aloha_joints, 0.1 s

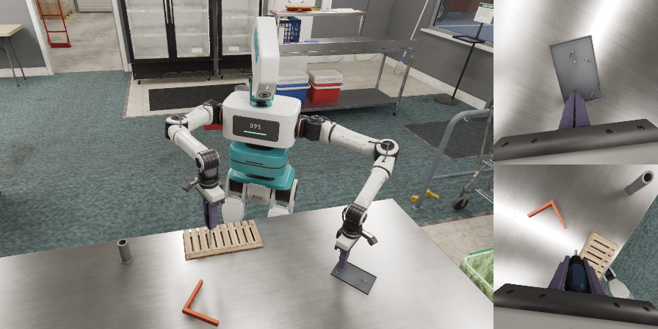R joints 101 7 -93 57 -80 95 90, 565 -45 222, 1 0 -100, -64 -77 -1, 30. L joints 93 72 -116 95 -91 67 88, 425 445 15, 0 0 -100, 91 -42 0, 2. Torso joints 329. Base. Camera 1360 302 1035, -80 -22 -55, -28 96 3
[1.629, 1.264, -2.028, 1.653, -1.588, 1.169, 1.528, 0.01, 1.762, 0.128, -1.615, 0.991, -1.403, 1.652, 1.564, 0.24, 0.329, 0.000, 0.000, 0.000]

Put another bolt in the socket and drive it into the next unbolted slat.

[1.626, 1.264, -2.030, 1.651, -1.586, 1.167, 1.525, 0.00, 1.764, 0.127, -1.614, 0.988, -1.401, 1.654, 1.563, 0.00, 0.329, 0.000, 0.000, 0.000]
